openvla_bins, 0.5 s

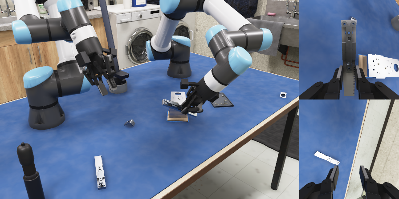R -134 -43 847, 42 91 2, 68 -30 -67, 42. L 139 27 1016, -50 54 67, 1 -77 63, 23. Camera 592, -1 -90 -44

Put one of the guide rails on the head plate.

181 99 191 92 108 92 123 143 92 160 171 89 161 0
